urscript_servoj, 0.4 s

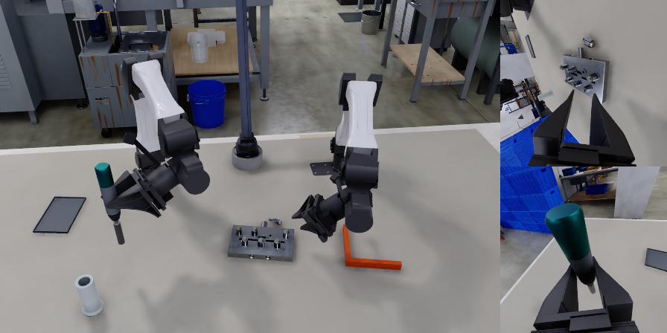R joints 23 11 100 61 157 -99, 443 -327 234, 41 -83 -38, -90 -44 0, 30. L joints 13 29 88 60 42 -11, 385 103 83, -13 -74 -66, 37 58 -72, 32. Camera 1211 -80 847, -81 6 -58, 8 100 -1
servoj([0.3997, 0.1952, 1.7471, 1.0597, 2.7488, -1.7253]) # right
rq_move(152) # right
servoj([0.2203, 0.5092, 1.5298, 1.0554, 0.7252, -0.1993]) # left
rq_move(145) # left

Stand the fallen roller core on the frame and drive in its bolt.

servoj([0.3997, 0.1951, 1.7472, 1.0580, 2.7489, -1.7271]) # right
rq_move(186) # right
servoj([0.2738, 0.4835, 1.5563, 1.0712, 0.7252, -0.4492]) # left
